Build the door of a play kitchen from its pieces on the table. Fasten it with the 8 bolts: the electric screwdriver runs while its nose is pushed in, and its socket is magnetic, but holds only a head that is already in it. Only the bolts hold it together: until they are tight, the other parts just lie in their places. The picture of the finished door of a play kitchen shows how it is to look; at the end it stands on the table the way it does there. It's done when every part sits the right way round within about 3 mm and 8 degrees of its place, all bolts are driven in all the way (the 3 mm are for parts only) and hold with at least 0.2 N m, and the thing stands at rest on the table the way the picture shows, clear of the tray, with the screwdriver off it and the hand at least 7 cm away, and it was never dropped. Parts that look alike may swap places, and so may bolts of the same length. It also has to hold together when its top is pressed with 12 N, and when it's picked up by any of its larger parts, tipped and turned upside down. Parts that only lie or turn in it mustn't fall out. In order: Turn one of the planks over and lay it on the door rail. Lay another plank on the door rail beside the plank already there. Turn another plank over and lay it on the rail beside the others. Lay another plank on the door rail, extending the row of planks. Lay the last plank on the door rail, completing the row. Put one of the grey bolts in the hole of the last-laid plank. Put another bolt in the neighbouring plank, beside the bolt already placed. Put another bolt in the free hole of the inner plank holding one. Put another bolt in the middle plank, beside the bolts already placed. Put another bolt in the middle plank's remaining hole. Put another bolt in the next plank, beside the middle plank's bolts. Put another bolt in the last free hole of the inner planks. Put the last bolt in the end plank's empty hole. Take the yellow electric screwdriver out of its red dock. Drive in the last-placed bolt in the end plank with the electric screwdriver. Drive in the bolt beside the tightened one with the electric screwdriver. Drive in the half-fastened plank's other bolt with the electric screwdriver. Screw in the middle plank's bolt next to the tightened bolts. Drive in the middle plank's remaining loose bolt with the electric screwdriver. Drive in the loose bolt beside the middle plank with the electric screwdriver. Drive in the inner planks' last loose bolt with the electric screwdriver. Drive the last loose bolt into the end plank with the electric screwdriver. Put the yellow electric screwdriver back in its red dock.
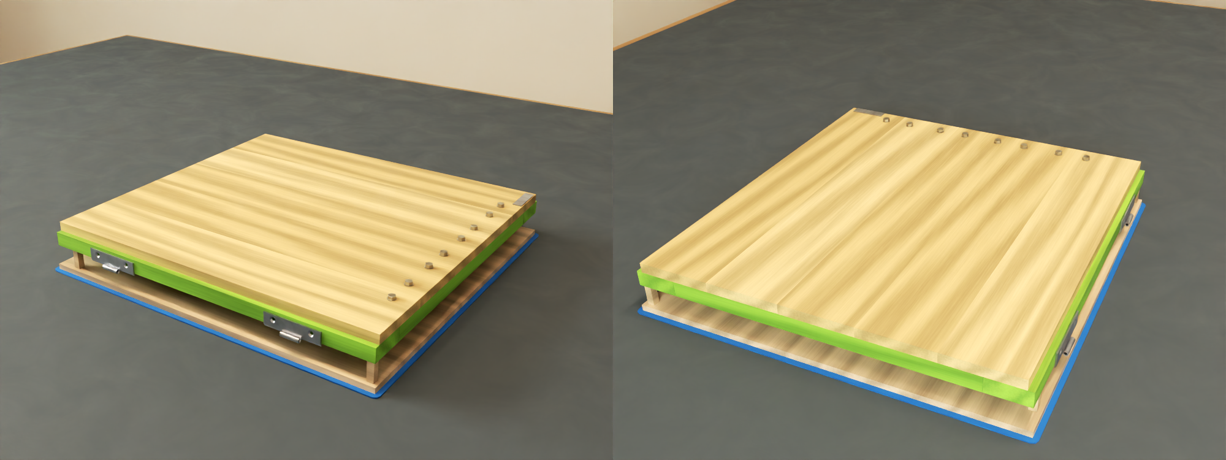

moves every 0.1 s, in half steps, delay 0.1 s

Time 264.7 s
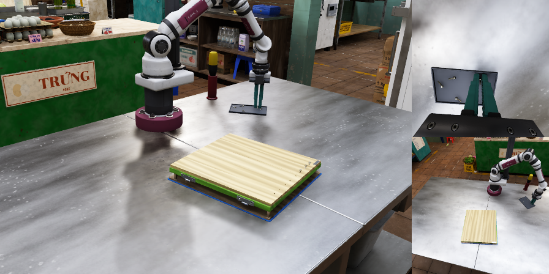C523 R557636648501600501598499481006

R503458450500514500500
R506458425501520502500
R506466408501522502500
R507472399501524502500
R506476395501526502500
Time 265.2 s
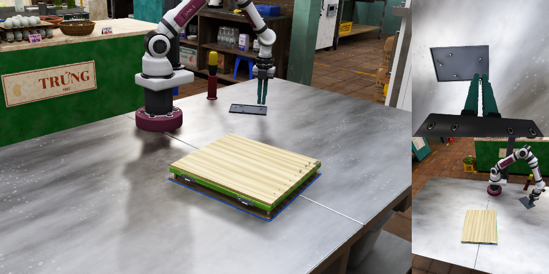C523 R559627629501600504594501465006

R505478394500528500500
R505482394502528499500
R506484395504526499500
R506486395506526498500
R508488395506526498500
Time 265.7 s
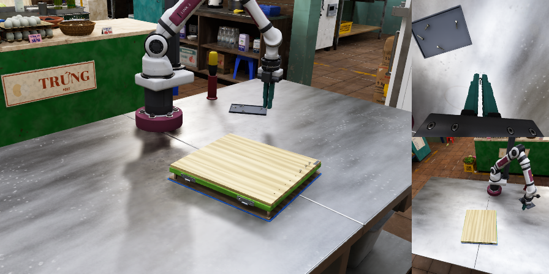C523 R560622602503600508583502444006

R508488395507526495500
R506488395508526493500
R506488395509528490500
R507488393509528490500
R506490391510528488500
